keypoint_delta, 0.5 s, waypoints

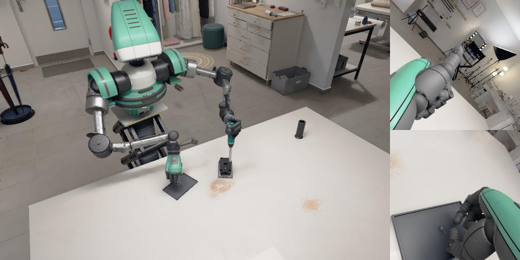R -113 950 922, 1 100 -9, 3 -9 -100, 0, tips 17 36 106, 18 57 108, 6 44 74, -10 40 66, -21 39 59. L 102 686 952, -55 -1 -83, -83 4 55, 0, tips 66 -94 80, 22 -36 65, 5 -35 67, -11 -28 58, -27 -36 69. Base. Camera 1738, -2 58 82, 100 4 0

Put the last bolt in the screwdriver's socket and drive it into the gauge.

R501506500498500504498500496t501501499i500500499m499500500r500500500l500500500 L500499500500501500500501500t498498500i500498497m501497496r500497497l500499499 B500499500
